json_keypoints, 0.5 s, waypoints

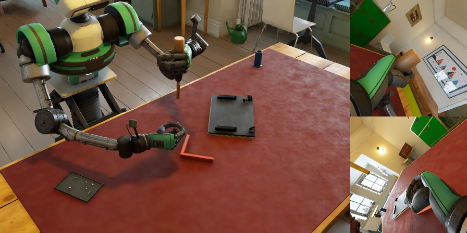R 601 71 917, -30 95 5, 95 30 -8, 0, tips 17 39 106, 19 51 107, 7 43 70, -10 41 62, -21 40 56. L 584 4 1201, -26 -96 4, -97 26 -1, 0, tips 14 -47 121, 23 -44 123, 5 -46 123, -9 -34 66, -21 -36 66. Base. Camera 1409 -653 1720, -62 54 -58, 66 75 0
{"right": {"points": [636.7, -43.6, 911.1, 591.3, 67.7, 918.1, 610.3, 73.8, 916.5], "thumb": [17.4, 38.6, 105.8], "index": [19.2, 51.4, 107.4], "middle": [6.7, 43.4, 69.6], "ring": [-9.9, 40.8, 62.4], "little": [-21.4, 39.6, 56.2]}, "left": {"points": [615.7, 120.1, 1196.2, 574.8, 7.0, 1200.9, 594.1, 1.8, 1201.0], "thumb": [14.4, -46.8, 121.2], "index": [23.4, -43.8, 123.4], "middle": [4.9, -46.2, 123.1], "ring": [-8.8, -33.9, 65.8], "little": [-21.1, -35.6, 65.7]}, "base": [0.0, 0.0, 0.000]}

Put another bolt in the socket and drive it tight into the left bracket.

{"right": {"points": [636.0, -43.6, 912.0, 590.3, 67.6, 918.6, 609.2, 73.7, 916.9], "thumb": [17.6, 39.7, 105.2], "index": [19.2, 49.8, 106.9], "middle": [6.6, 43.3, 69.4], "ring": [-9.9, 41.0, 62.4], "little": [-20.8, 39.6, 57.0]}, "left": {"points": [629.9, 119.1, 1116.4, 562.6, 19.5, 1123.6, 580.0, 9.8, 1123.8], "thumb": [17.2, -66.6, 111.3], "index": [17.1, -30.7, 116.4], "middle": [4.9, -35.4, 116.2], "ring": [-9.4, -37.3, 61.3], "little": [-21.4, -40.0, 58.1]}, "base": [0.0, -0.1, 0.000]}
